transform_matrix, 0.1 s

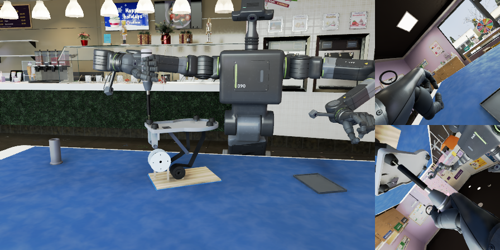R 589 -309 359, 76 65 -7, -65 75 -12, 0, tips 36 63 103, 20 35 71, 6 34 70, -9 30 66, -22 29 65. L 489 337 142, 70 11 -71, -70 -10 -71, 3, tips 18 -34 107, 19 -60 108, 6 -44 74, -10 -40 66, -22 -39 60. Base. Camera 1491 -43 381, -97 -17 -20, -18 98 -1
right matrix: 0.022 -0.652 0.758 0.589 -0.137 0.749 0.649 -0.309 -0.990 -0.118 -0.073 0.359; gripper: 0.000; thumb: 0.036 0.063 0.103; index: 0.020 0.035 0.071; middle: 0.006 0.034 0.070; ring: -0.009 0.030 0.066; little: -0.022 0.029 0.065
left matrix: 0.150 -0.700 0.699 0.489 -0.989 -0.100 0.112 0.337 -0.009 -0.707 -0.707 0.142; gripper: 0.003; thumb: 0.018 -0.034 0.107; index: 0.019 -0.060 0.108; middle: 0.006 -0.044 0.074; ring: -0.010 -0.040 0.066; little: -0.022 -0.039 0.060
base: 0.000 0.000 0.000

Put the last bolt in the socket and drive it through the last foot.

right matrix: 0.018 -0.653 0.757 0.588 -0.141 0.748 0.649 -0.308 -0.990 -0.118 -0.079 0.359; thumb: 0.034 0.065 0.102; index: 0.021 0.046 0.056; middle: 0.005 0.044 0.058; ring: -0.011 0.043 0.054; little: -0.023 0.041 0.046
left matrix: 0.150 -0.699 0.699 0.488 -0.989 -0.101 0.111 0.338 -0.007 -0.708 -0.707 0.142; little: -0.021 -0.039 0.060
